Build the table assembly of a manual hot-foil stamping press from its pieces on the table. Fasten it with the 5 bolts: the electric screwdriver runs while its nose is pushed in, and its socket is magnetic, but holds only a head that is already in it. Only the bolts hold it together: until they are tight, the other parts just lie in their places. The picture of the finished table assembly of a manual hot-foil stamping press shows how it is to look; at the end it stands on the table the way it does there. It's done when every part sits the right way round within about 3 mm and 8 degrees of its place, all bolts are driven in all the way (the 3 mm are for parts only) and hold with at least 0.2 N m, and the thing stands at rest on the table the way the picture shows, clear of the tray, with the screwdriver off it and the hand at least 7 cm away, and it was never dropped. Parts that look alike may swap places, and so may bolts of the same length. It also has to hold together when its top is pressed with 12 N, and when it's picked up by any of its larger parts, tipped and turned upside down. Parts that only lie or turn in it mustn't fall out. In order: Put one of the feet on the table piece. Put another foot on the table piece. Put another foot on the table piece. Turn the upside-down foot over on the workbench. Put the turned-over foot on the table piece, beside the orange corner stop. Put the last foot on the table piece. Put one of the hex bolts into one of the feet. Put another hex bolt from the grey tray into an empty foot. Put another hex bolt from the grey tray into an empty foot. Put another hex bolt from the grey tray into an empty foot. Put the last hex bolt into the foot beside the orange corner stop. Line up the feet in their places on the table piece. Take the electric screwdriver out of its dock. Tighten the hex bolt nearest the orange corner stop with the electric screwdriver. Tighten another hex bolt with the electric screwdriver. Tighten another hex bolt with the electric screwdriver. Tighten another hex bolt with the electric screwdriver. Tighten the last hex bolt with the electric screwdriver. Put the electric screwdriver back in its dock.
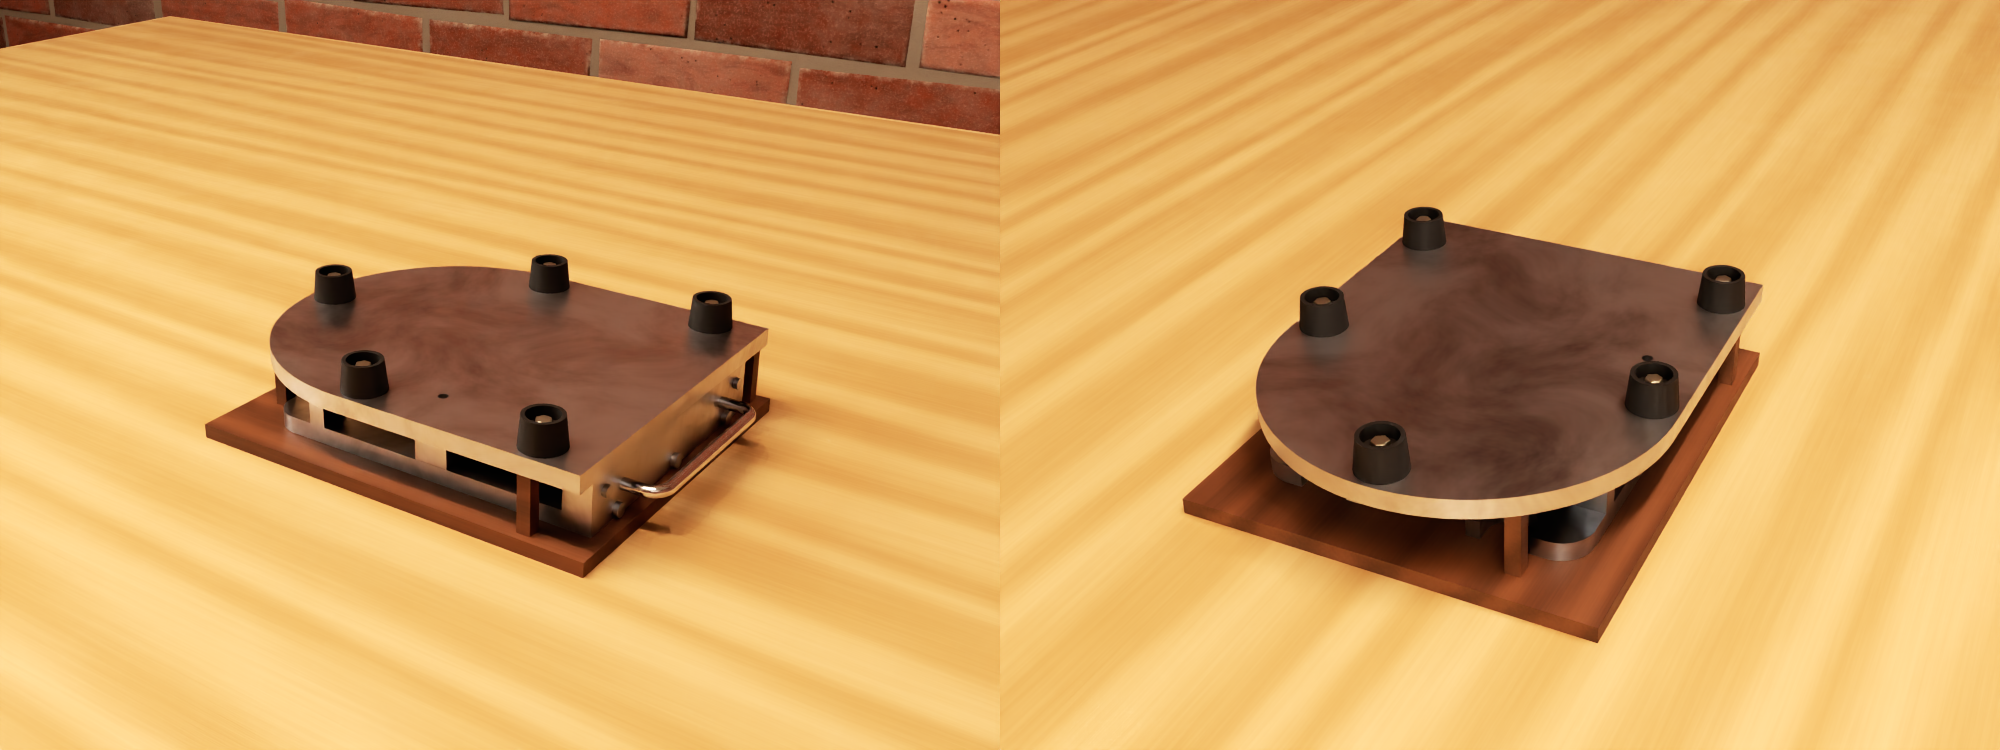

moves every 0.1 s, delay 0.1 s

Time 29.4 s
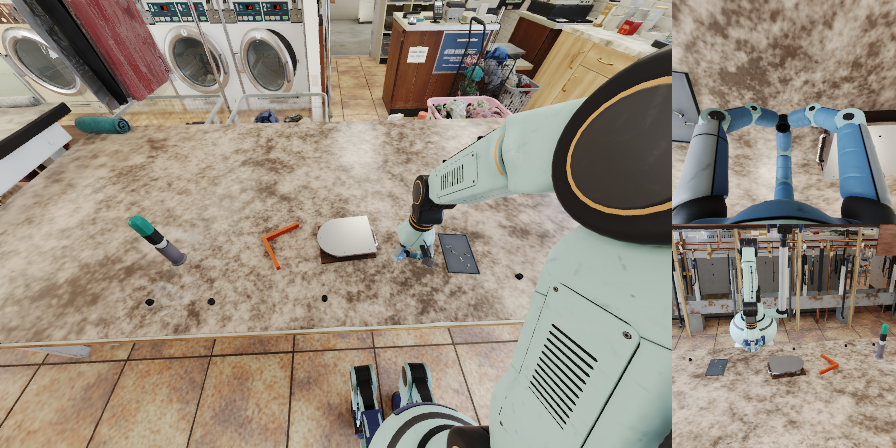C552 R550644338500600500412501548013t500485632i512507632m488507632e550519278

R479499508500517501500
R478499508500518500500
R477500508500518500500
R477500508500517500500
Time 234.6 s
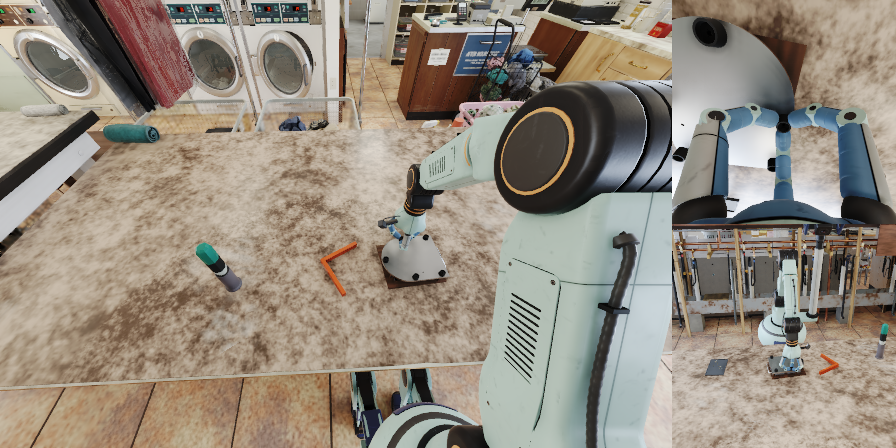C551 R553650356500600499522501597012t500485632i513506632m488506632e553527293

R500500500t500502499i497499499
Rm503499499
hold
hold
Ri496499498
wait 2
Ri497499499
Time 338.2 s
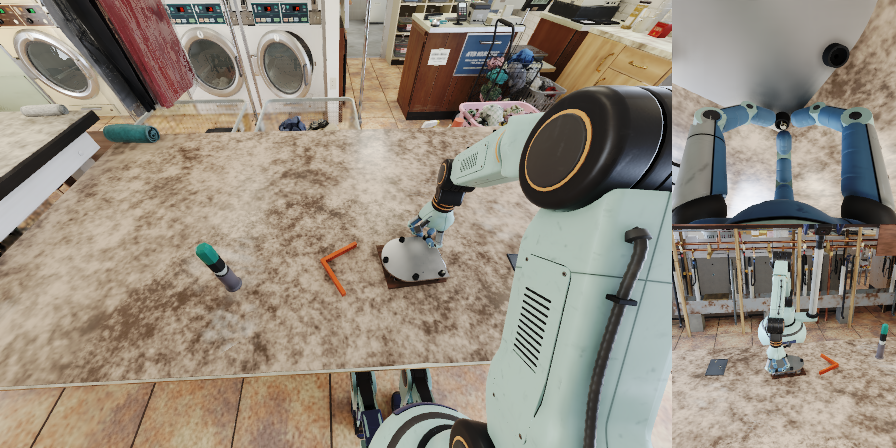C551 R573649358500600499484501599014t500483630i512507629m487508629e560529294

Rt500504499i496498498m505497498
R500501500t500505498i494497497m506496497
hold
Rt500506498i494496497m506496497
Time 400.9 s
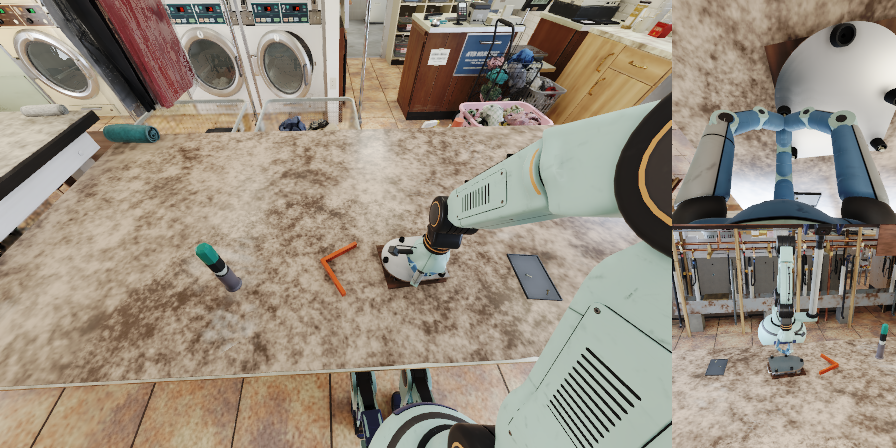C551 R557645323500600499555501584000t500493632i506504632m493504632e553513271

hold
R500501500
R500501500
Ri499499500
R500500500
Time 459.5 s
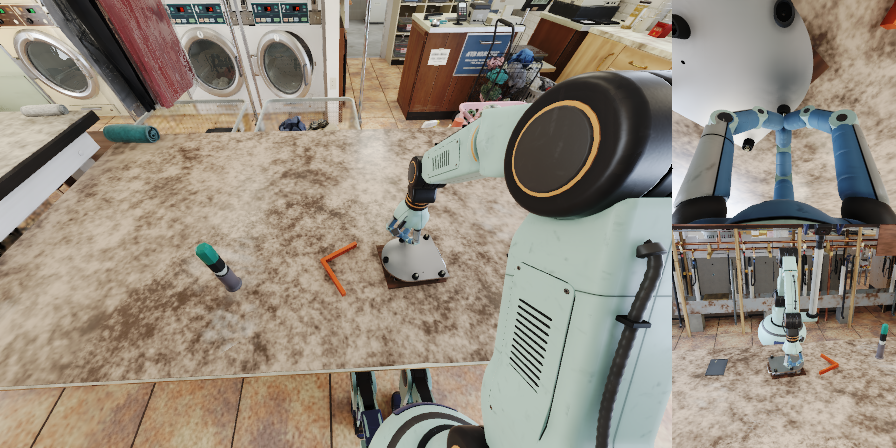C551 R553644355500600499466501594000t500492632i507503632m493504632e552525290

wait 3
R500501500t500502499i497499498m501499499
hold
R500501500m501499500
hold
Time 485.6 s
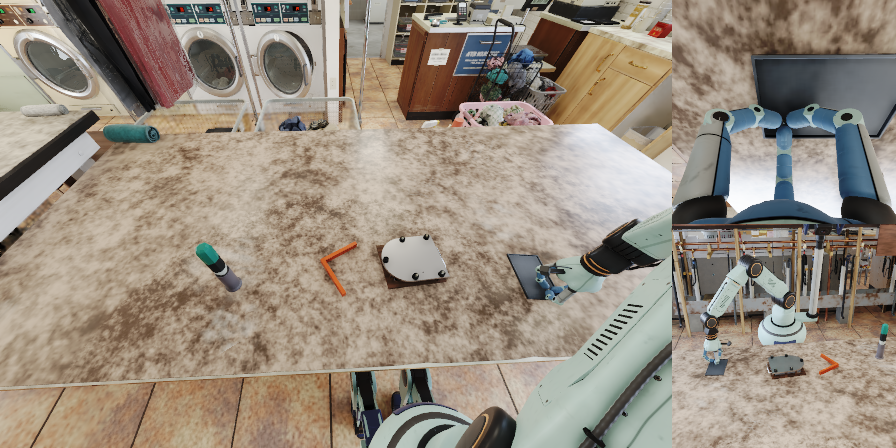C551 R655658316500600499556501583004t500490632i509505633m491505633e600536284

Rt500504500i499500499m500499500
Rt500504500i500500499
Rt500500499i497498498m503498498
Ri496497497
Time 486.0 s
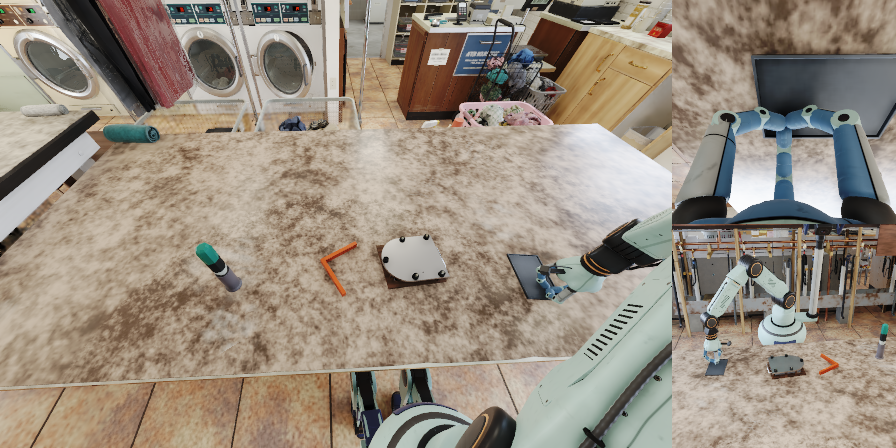C551 R655658316500600499556501583001t500494632i509505633m491505633e600536284

Rt500500499i495497497m504497497
Ri496498498m503498498
hold
hold
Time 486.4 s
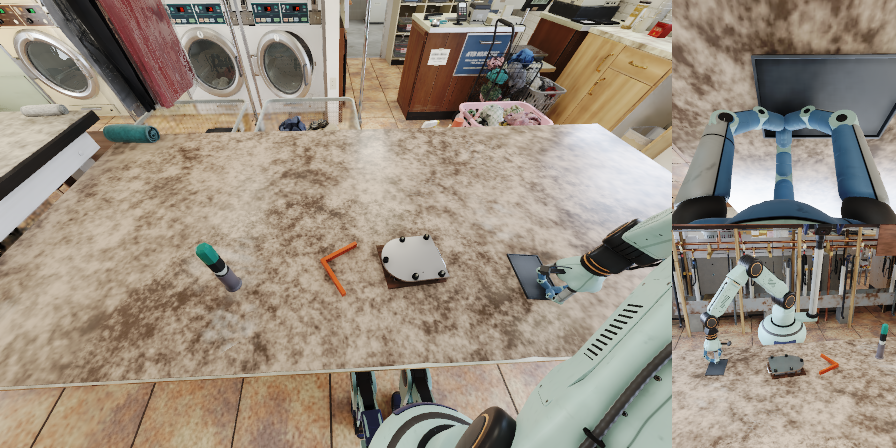C551 R655658317500600499556501583000t500492631i507504632m493504632e600536284

hold
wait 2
R497500500
R494500499
R491500499
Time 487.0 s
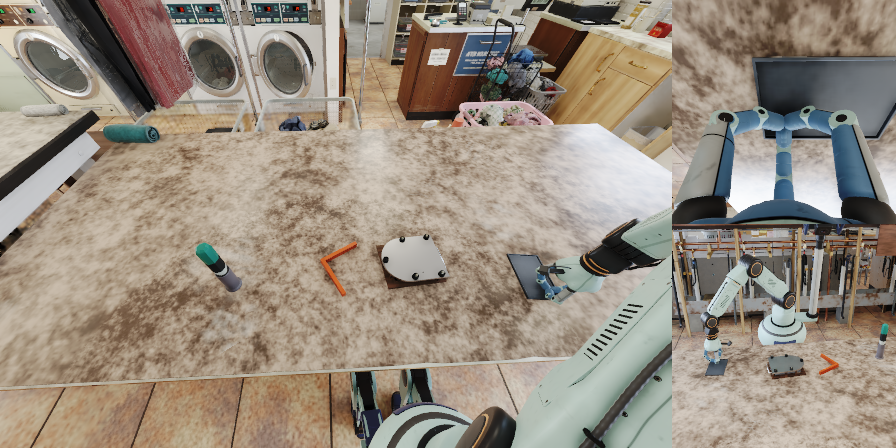C551 R653658316500600499556501583000t500492632i507504633m493504632e599536284

R490500500
R491500500
R492501500
R494501500
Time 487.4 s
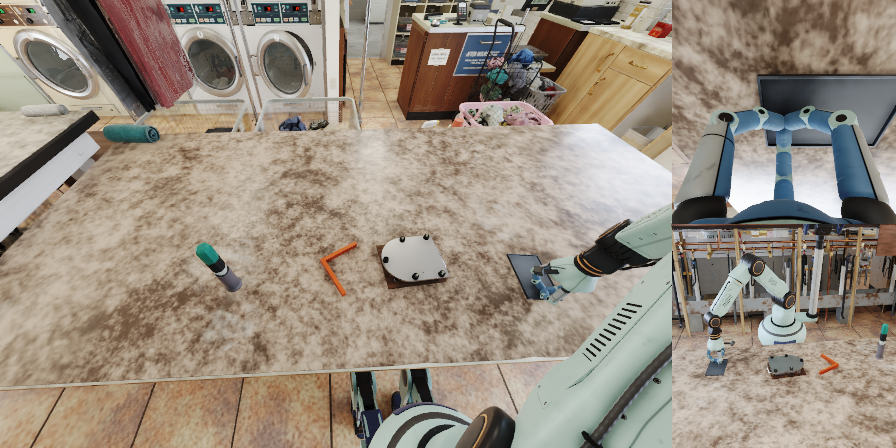C551 R650658316500600499556501583000t500493632i507504633m493504632e597534284

R496500500
hold
hold
hold
hold
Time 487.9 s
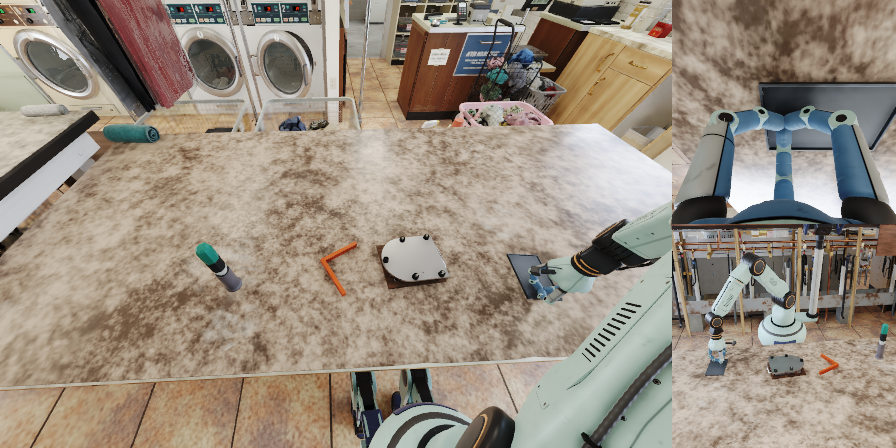C551 R648658316500600499556501583000t500492632i507504633m493504632e597534284

hold
Rt500500501i499499499m502499499
Rt500499501i501500500m500501500
Rt500492501i507504500m493504500
hold
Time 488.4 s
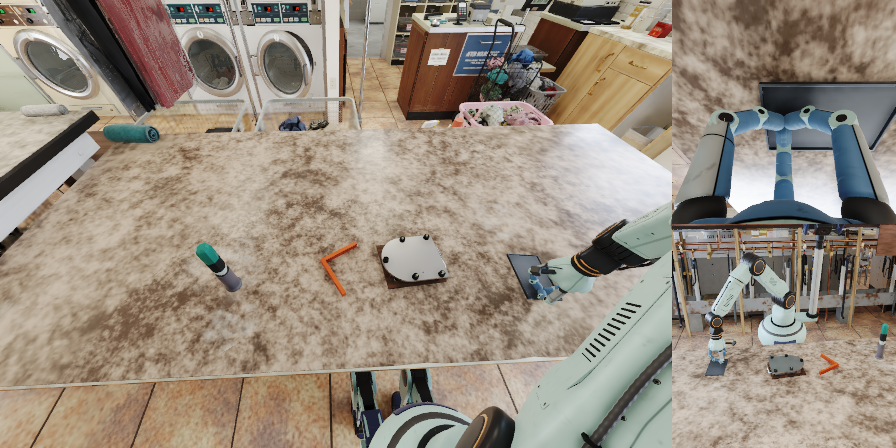C551 R649658316500600499556501583001t500492632i508504633m492505633e597534284

Rt500493500
hold
Rt500499500
hold
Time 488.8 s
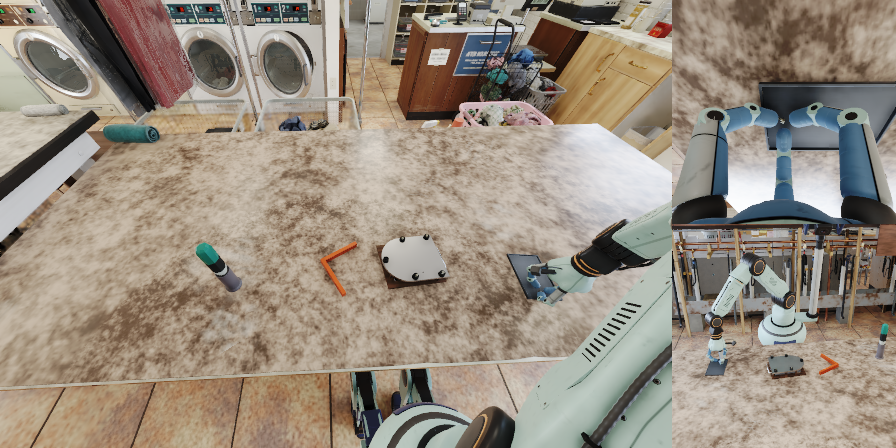C551 R649658316500600499556501583016t500484633i514508633m486508632e597534284

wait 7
R500499500
R501495500
R502490500
R503485499498500501500
R503485499496500503500
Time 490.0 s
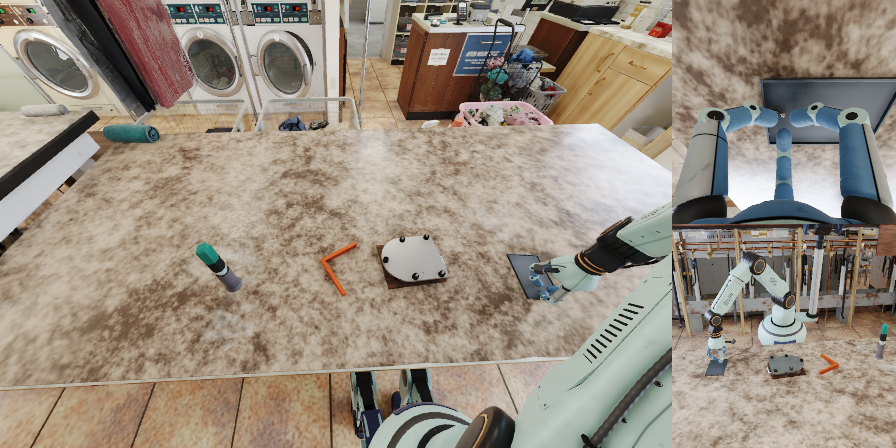C551 R649654316499600498556502583016t500484633i514508633m486508632e596532283

R504490499494500505500
R505496500492500506500
R505499500490500507500
R505500500489500507500
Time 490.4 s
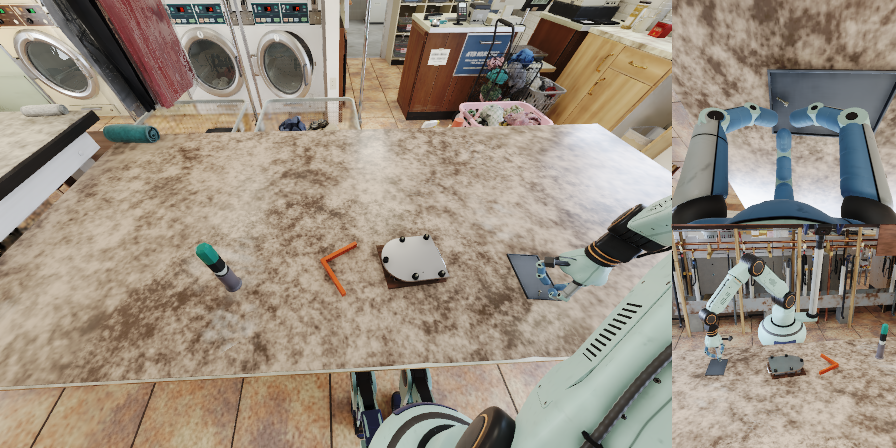C551 R651651315491599487555516582016t500484633i514508633m486508632e599536285

R505501500490500506500
R504501500492500505500
R503500500495500503500
R501500499497500502500
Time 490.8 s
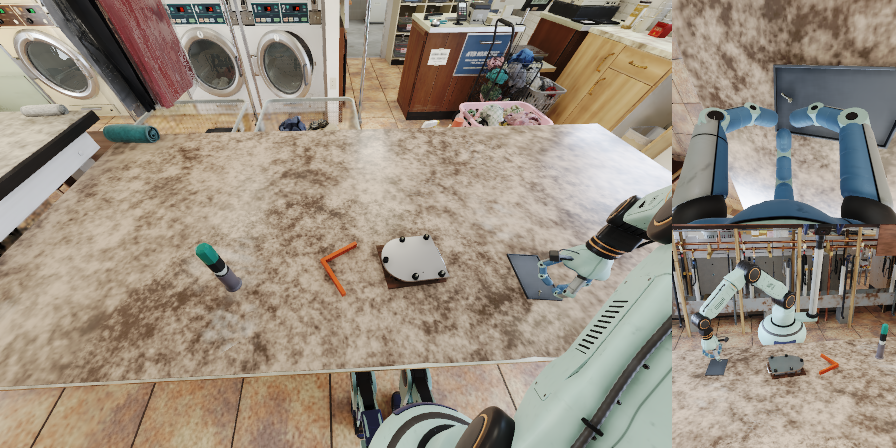C551 R652651315483596475554530579016t500484633i514508633m486508632e603543288

R500500499
R501500500499500501500
hold
hold
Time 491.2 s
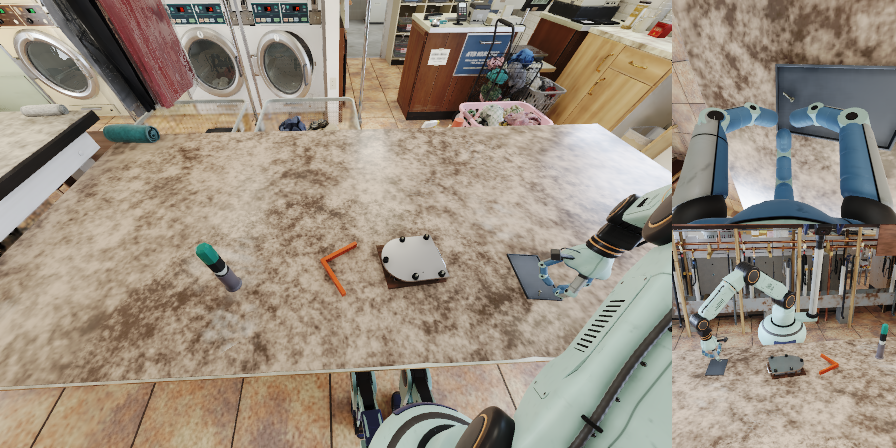C551 R653651315482595474553532578016t500484633i514508633m486508632e604544289

hold
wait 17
R498502500
R497503500
R496504500500501500500
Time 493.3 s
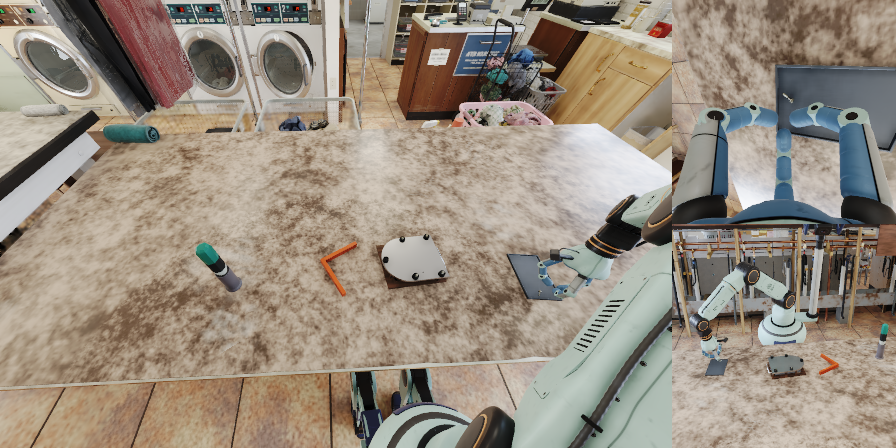C551 R652651315482595474553532578016t500484633i514508633m486508632e604544289

R496504500
R495504500500501500500
R495504500
R495503500500501500500
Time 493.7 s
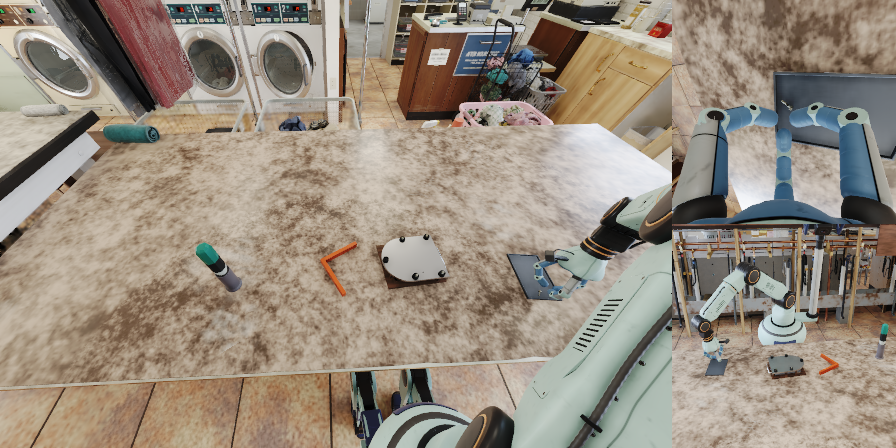C551 R650653315482595474554532578016t500484633i514508633m486508632e604544289

R495503501
R496503501500501500500
R497504500
R497505499
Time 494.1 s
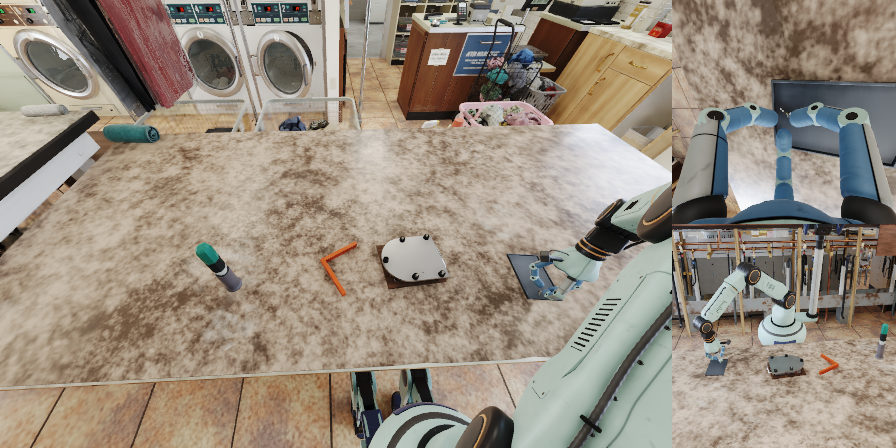C551 R648654315481595474555532577016t500484633i514508633m486508632e603544290

R498506500
R499506501
R500504500
R500502500
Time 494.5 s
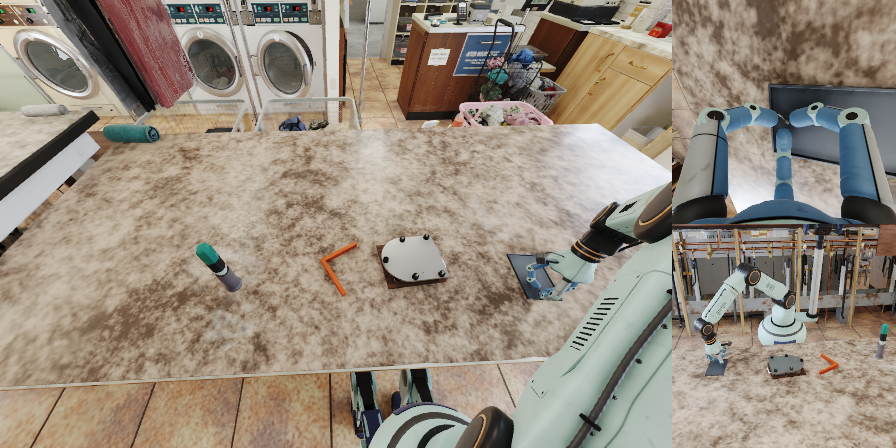C551 R648657315481595474555532577016t500484633i514508633m486508632e603545290

R500502500
R500503500
hold
R500502500
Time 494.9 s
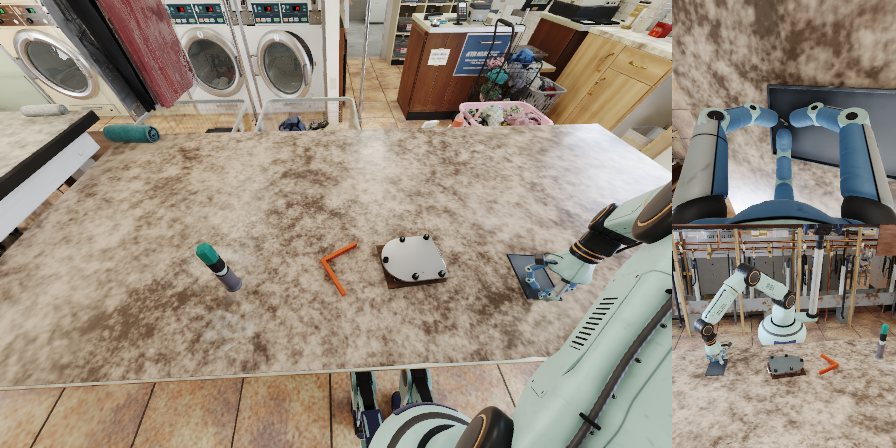C551 R648658315481595474555532577016t500484633i514508633m486508632e604545290

R500502500
R500500500
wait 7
R500501500
R500502500t500505500i496498500m504498500
hold
Rt500505500
Rt500505500i496498501m504498501
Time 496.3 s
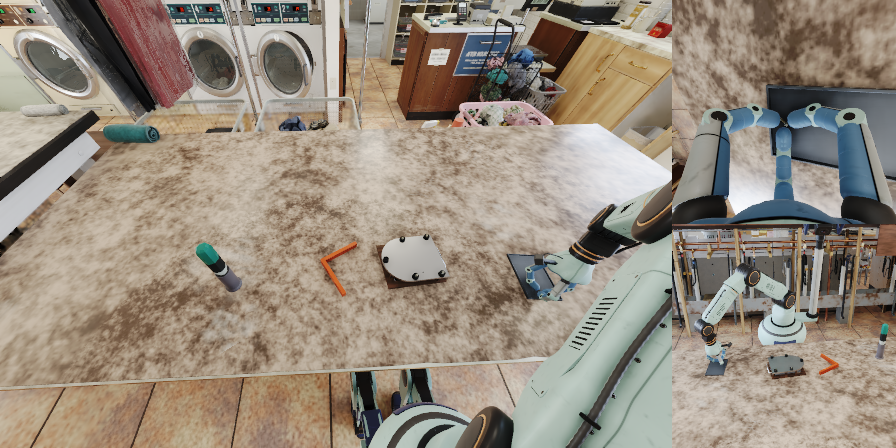C551 R648658315481595474555532577008t500488633i511506632m489506632e604545290

Rt500505500i496498501m504498501
Rt500505500i496498501m504498501
Rt500501500i499500500m501500500
Rt500501498i497499497m503499497
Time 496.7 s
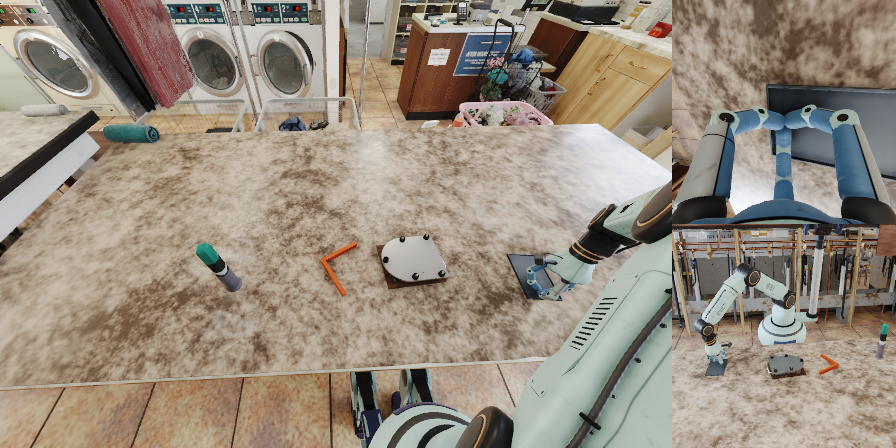C551 R648658315481595474555532577002t500493633i508504634m491504634e604545290

Rt500502498i496498496m504498496
hold
hold
hold
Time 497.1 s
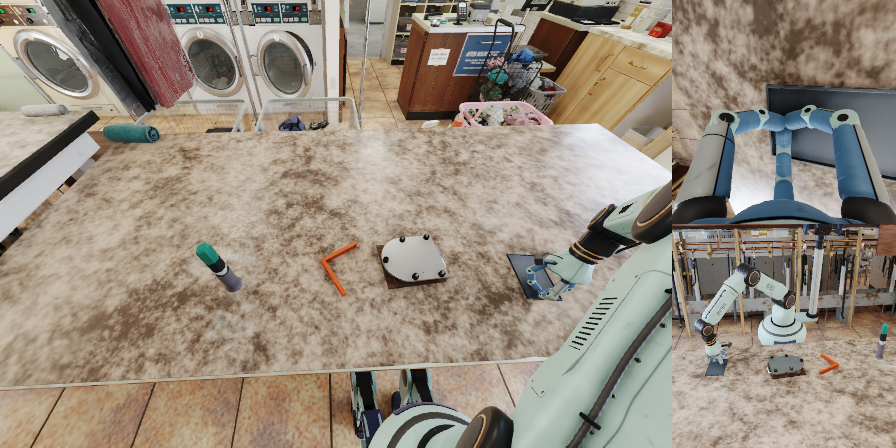C551 R648658315481595474555532577001t500493631i508504632m491504632e604545290

Ri496498497
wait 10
R501499500
R501495500
R500490500
R500486500t500501499
R501487500500502499500
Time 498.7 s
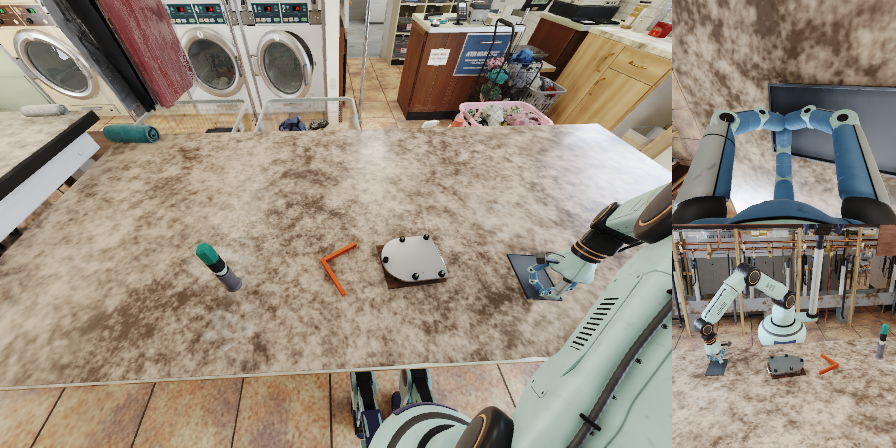C551 R648655315481595474555532577001t500493632i508504632m492504632e603544289

R502492500500504498500
R503496500500506496500
R505499500501508493500
R507500500501511491500
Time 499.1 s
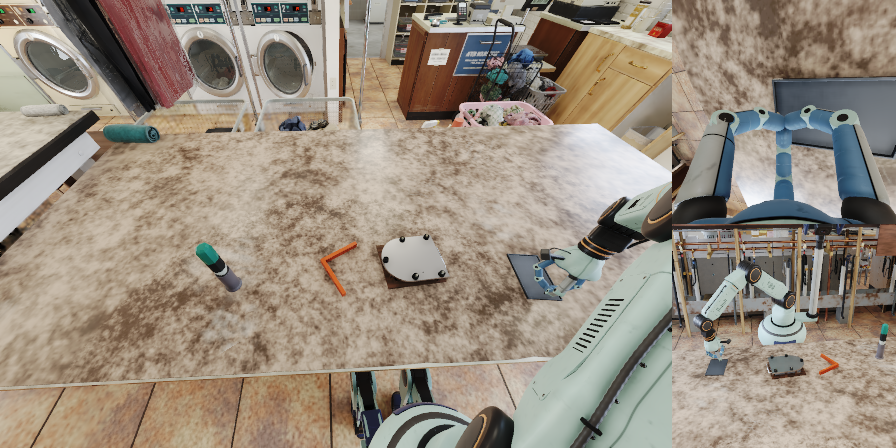C551 R649652315484596476562529573001t500493632i508504632m492504632e601541288

R509500499502513490500
R510499500503514490500
R510499500503515490500
R509500500503515490500i497498498
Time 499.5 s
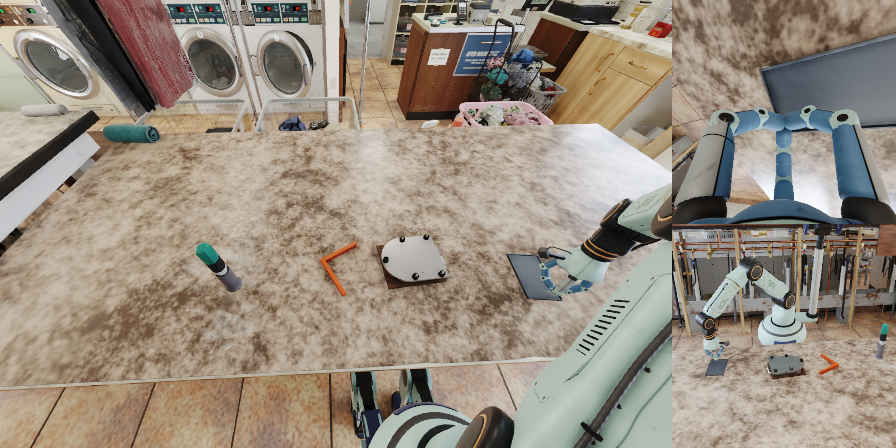C551 R653652315494598481579517559001t500493632i508504632m492504632e600538287

R509500500503515490500
R510500500504515490500
R510500499505515491500
R510500499505515491500
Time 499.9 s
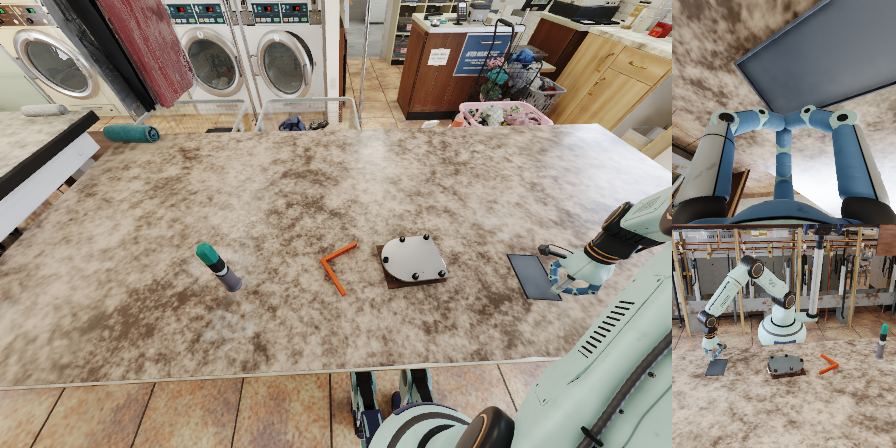C551 R658652315505599486592501540001t500493632i508504632m492504632e598536285

R509500500505515491500
R510500500506515491500
R510501499506515491500
R510501499506514492500
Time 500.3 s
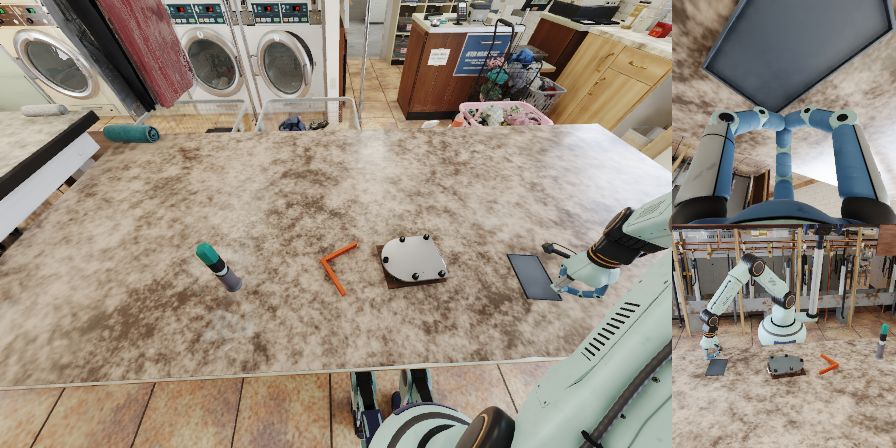C551 R662652315515598492597486518001t500493632i508504632m492504632e597534284

R508501500506513493500m503498498
R507500500506511493500
R505500500505509494500
R503501500503506495500t500502498
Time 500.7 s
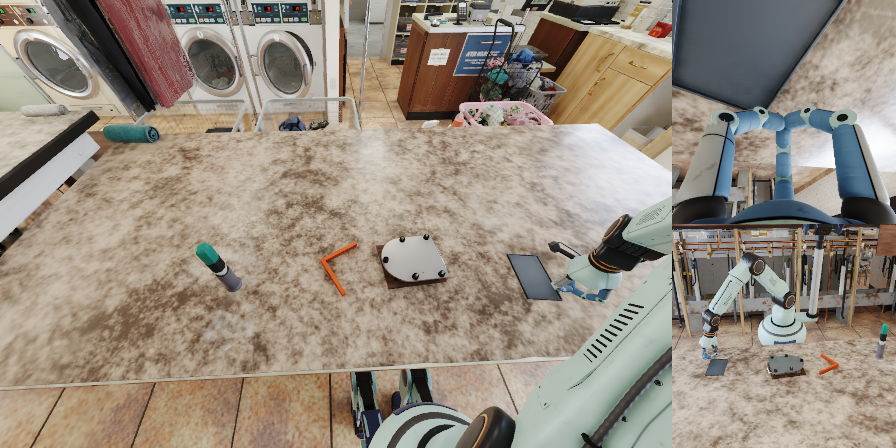C551 R666652315525597497597475498001t500493632i508504632m492504632e596533283

R501504500501503496500
R499505500500501496500
R498505500500500496500t500502499
R498504500500500497500
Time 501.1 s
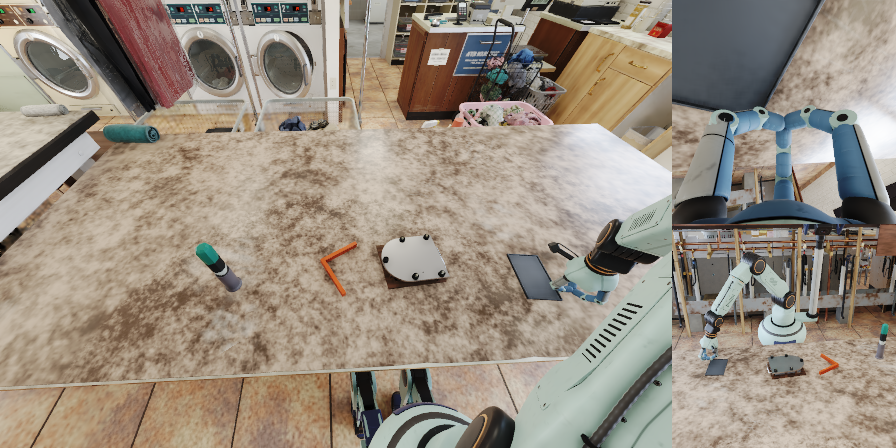C551 R667654315531595497595469493001t500493631i508504632m492504632e595533284

R498503500500500498500
R498502500
R497502501
R496502500
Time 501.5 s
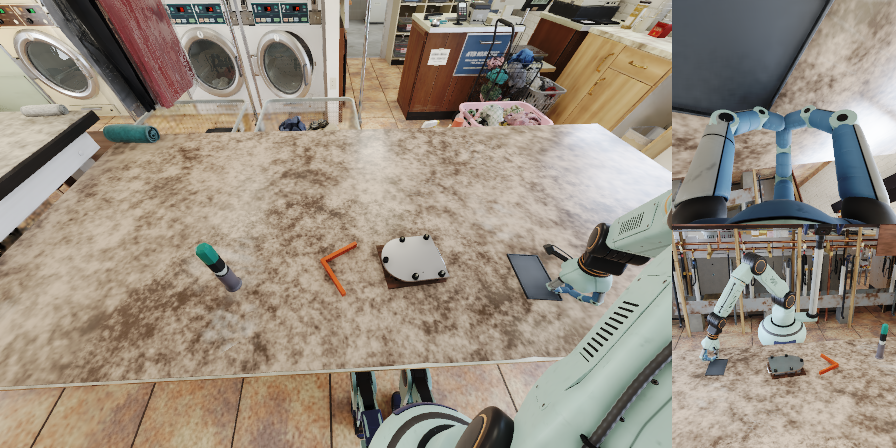C551 R666655315533594497594467493001t500493631i508504632m492504632e595533284

R495501500
R495500500500500501500
R496500500500500503500
R497499500500500506500m502497498
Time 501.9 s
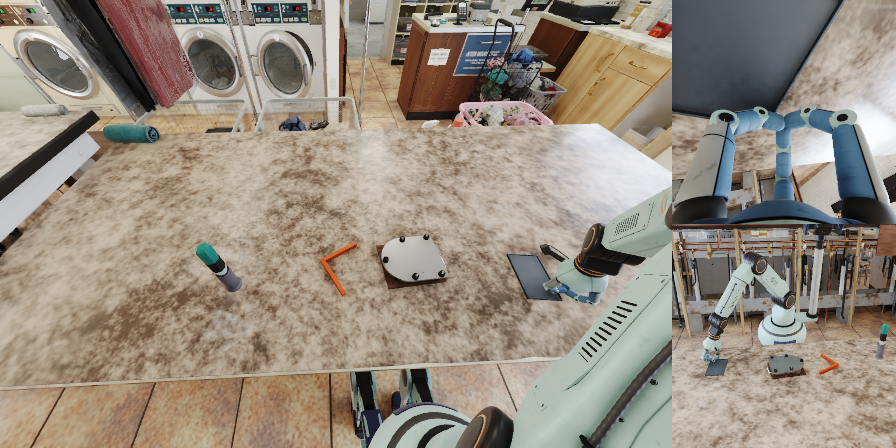C551 R664656315532595497594468493001t500493631i508504632m492504632e594532284

R498499500500500509500
R498500500501500511500
R499500500501500512500t500503498
R500500500501500511500i498498499m503499499
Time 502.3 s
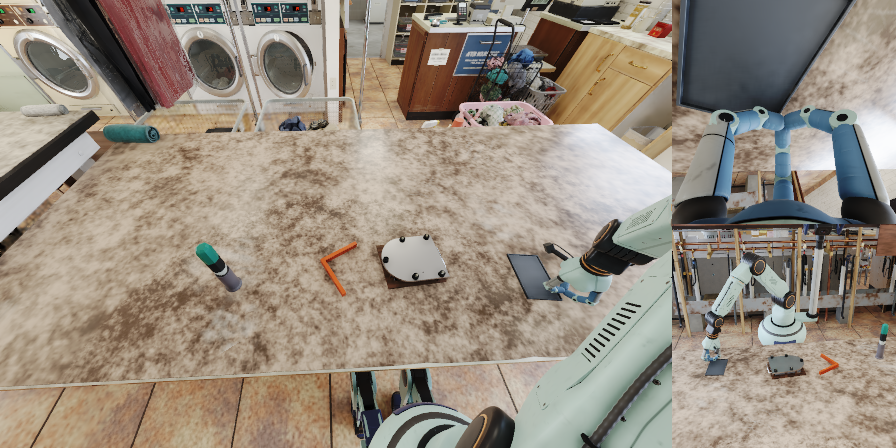C551 R662655315519598498598481493001t500492632i507503632m491503632e598534283

R500500500501500510500
R500500500501500508500t500503497
R500500501500500505500
R500501501500500503500
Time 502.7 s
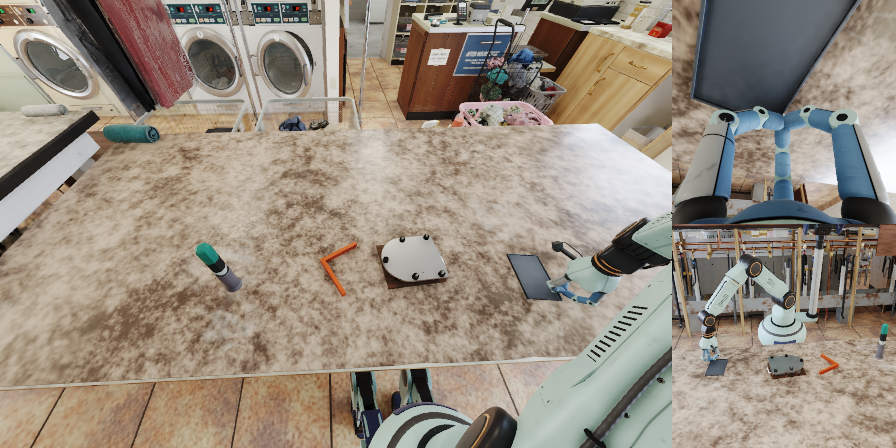C551 R662655315506600499600494493001t500492633i508503632m492503632e601536283

R500501500
Ri498499499
Rm502500499
hold
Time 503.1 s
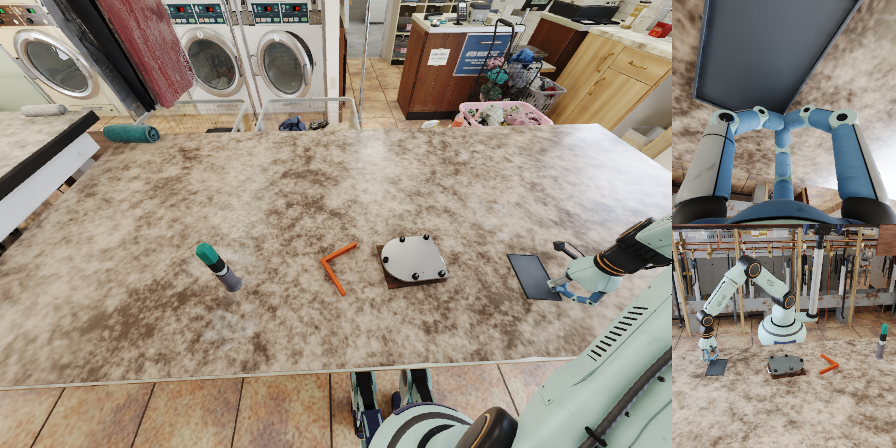C551 R662656316504600499600496493001t500492633i508503632m492503632e602537283

hold
Rt500502498i499500500m501500500
hold
Rt500501498m500501500
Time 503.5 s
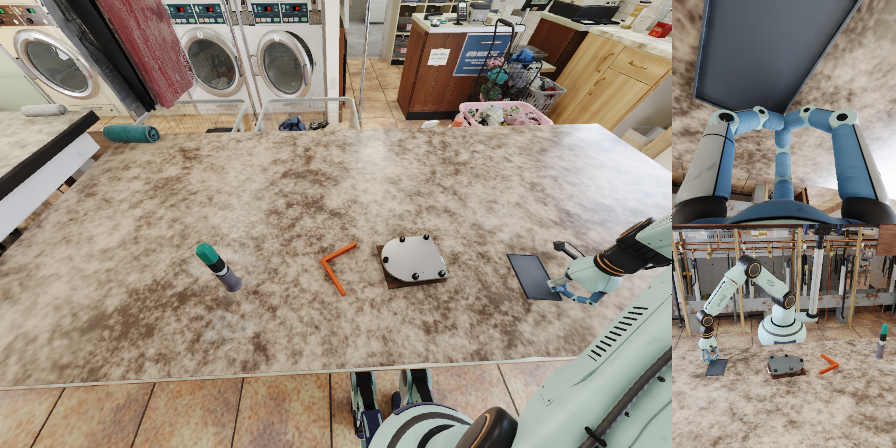C551 R662656316504600499600496493001t500492632i508503632m492503632e602537283

Rt500501499
R499500500t500499500i500501500
Rt500497501i501501500
hold
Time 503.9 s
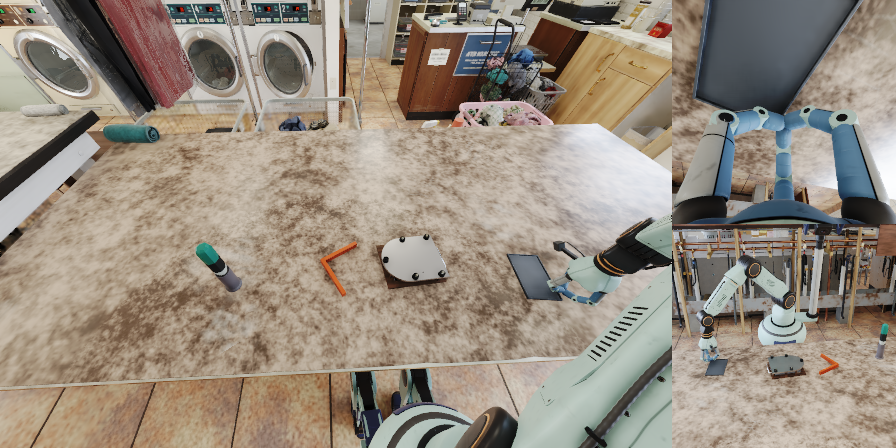C551 R662656316504600499600496493001t500492632i508504632m492504632e602537283

Rt500494500i504503500m496503500
Rt500496500
Rt500497500
Rm499501501
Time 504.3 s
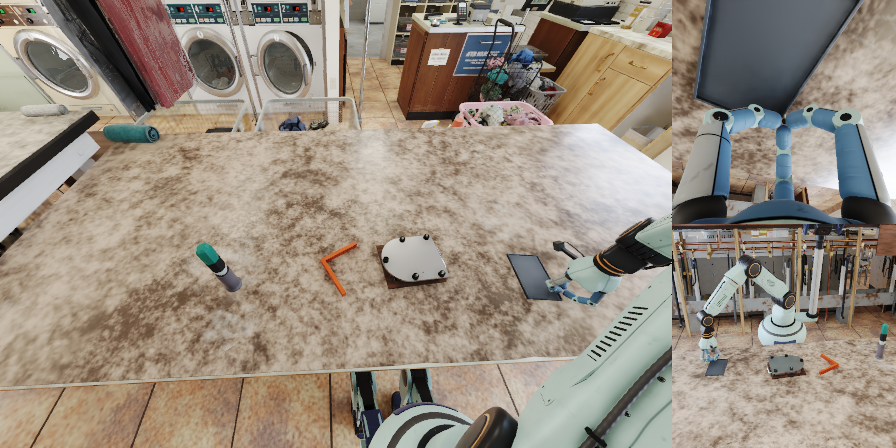C551 R662656316504600499600496493010t500487632i511506632m489506632e602537283

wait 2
R501501500
R501502500
R500502500
hold
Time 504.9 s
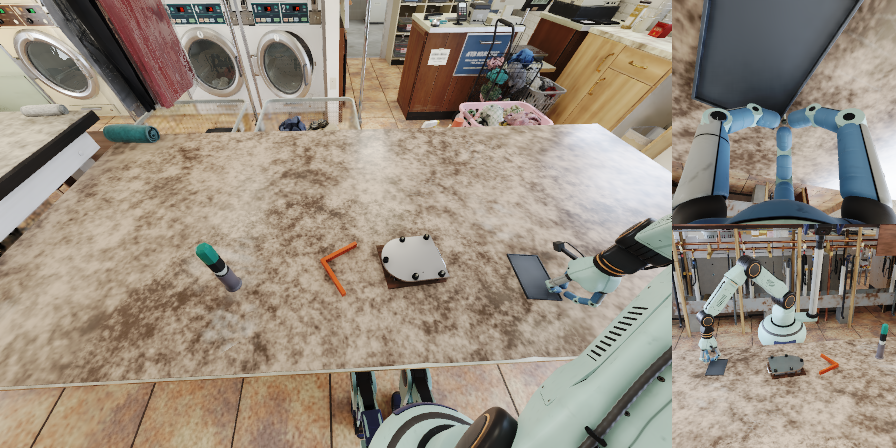C551 R662656315504600499600496493011t500486632i512507632m488507633e602537283

R500501500
hold
hold
hold
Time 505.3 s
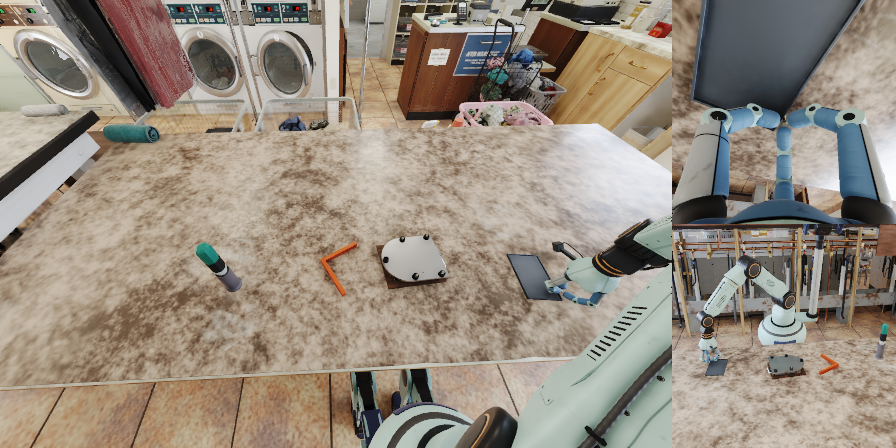C551 R662657315504600499600496493011t500486632i512507632m488507633e602537283

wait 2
Rt500505500i496498500m504497500
hold
Rt500505500i496498500m505497499
Rt500505500i496497500m505497499
Rt500501500i500499500m501500500
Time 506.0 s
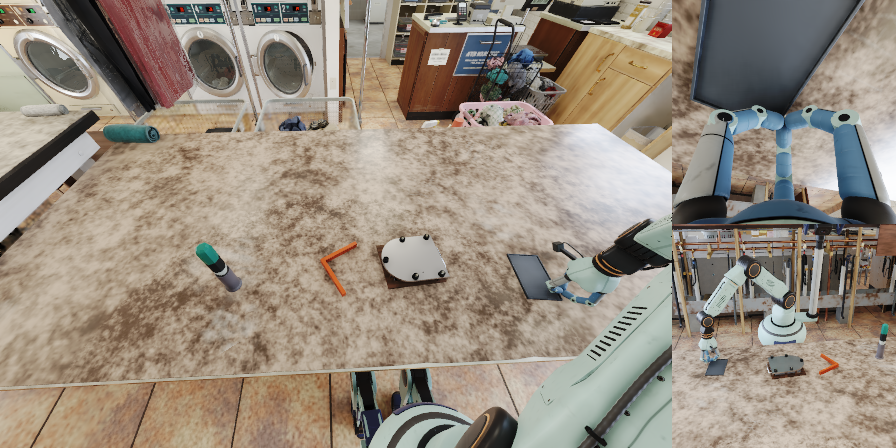C551 R662656315504600499600496493002t500492633i508505633m492504633e602537283

Rt500501499i497498498m503499498
R500501500t500501498i496498497m504498497
Rt500503498i495498497
hold
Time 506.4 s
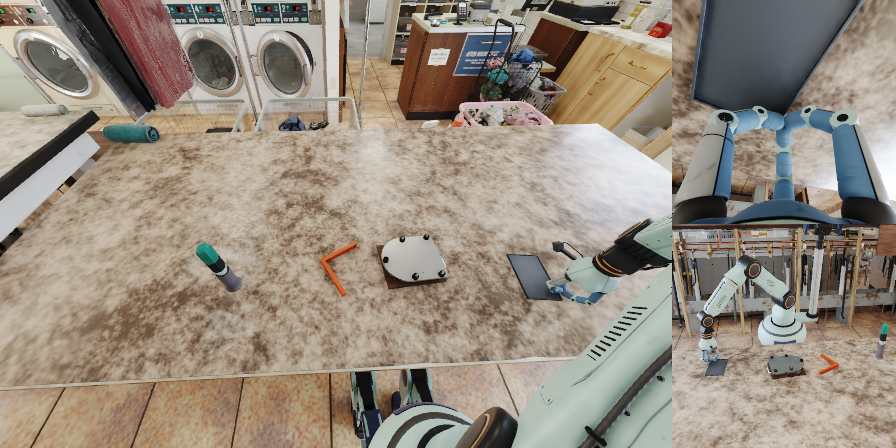C551 R662656316504600499600496493001t500492632i507504632m493504632e602537283

hold
Ri497498498
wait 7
Rm503497498
hold
hold
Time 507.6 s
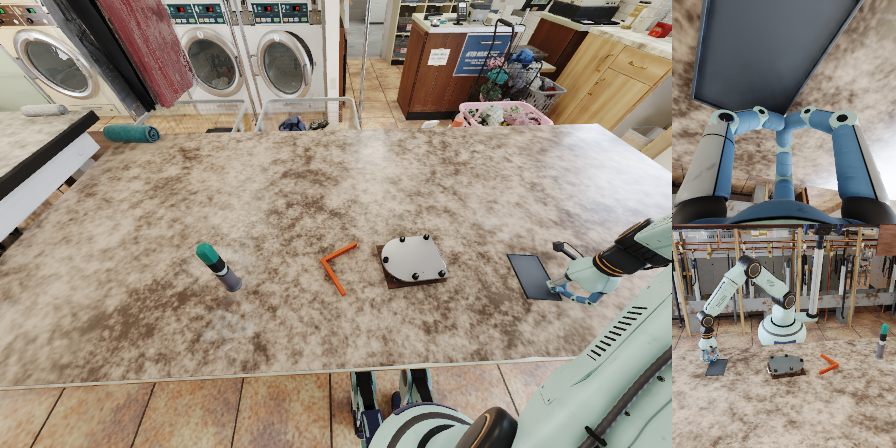C551 R662656316504600499600496493000t500492632i507505632m493504632e602537283

Rm503498498
hold
hold
hold
Ri497497498
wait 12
Rm503498499
hold
hold
Ri497497497
hold
hold
hold
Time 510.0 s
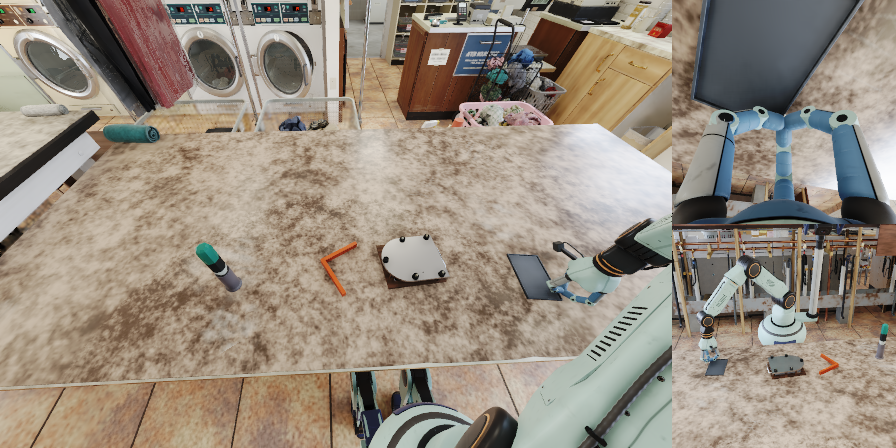C551 R662656316504600499600496493000t500492632i507504632m493504632e602537283

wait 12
R500501500
R500497500
R499491500
R497483500
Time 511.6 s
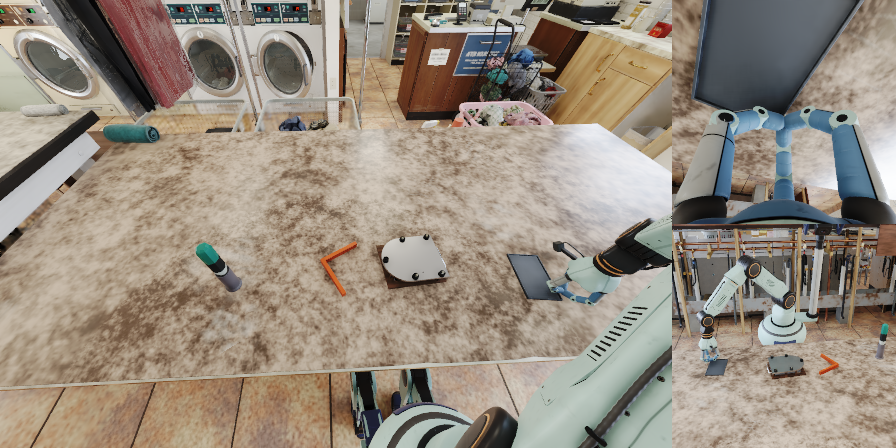C551 R662655316504600499600496493000t500492632i507504632m493504633e601536283

R494476501
R488469502
R482466503
R474470504500501500500
